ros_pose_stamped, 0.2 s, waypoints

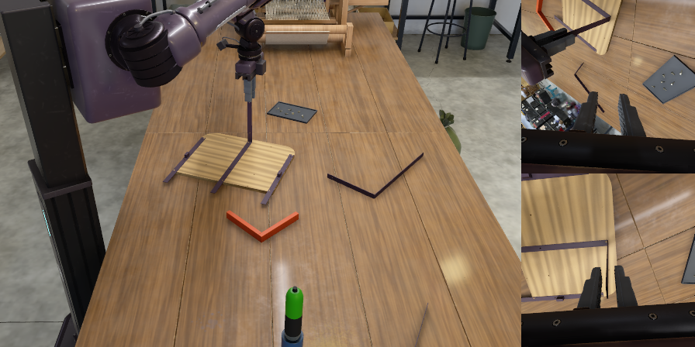R 470 97 929, -1 0 -100, 77 64 -1, 16. L 575 263 1014, 0 -71 -71, 49 61 -62, 25. Base. Camera -245 -1170 1655, 42 71 -57, 86 -51 0
right_pose: {position: {x: 0.4701, y: 0.0970, z: 0.9294}, orientation: {x: -0.426, y: -0.905, z: 0.002, w: 0.002}}
right_gripper: {position: 0.0157}
left_pose: {position: {x: 0.5751, y: 0.2626, z: 1.0137}, orientation: {x: 0.237, y: 0.893, z: -0.371, w: 0.096}}
left_gripper: {position: 0.0254}
base: {forward: 0.0000, left: 0.0000, turn_left: 0.000}

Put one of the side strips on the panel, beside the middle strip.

right_pose: {position: {x: 0.4696, y: 0.0970, z: 0.9296}, orientation: {x: -0.426, y: -0.905, z: 0.002, w: 0.002}}
left_pose: {position: {x: 0.5748, y: 0.2627, z: 1.0140}, orientation: {x: 0.237, y: 0.893, z: -0.371, w: 0.096}}
